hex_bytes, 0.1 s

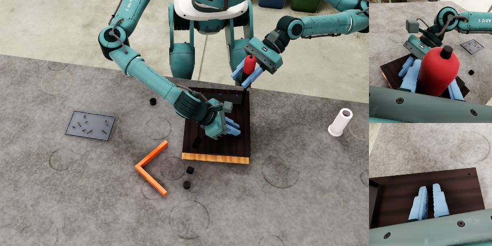R 164 999 618, 73 68 4, 6 -1 -100, 11. L 169 859 706, -69 42 -59, -64 2 77, 34. Base. Camera 1830, 0 84 54, 100 0 0

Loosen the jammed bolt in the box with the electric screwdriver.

800800800800800800E59800800800800800800E88800800800
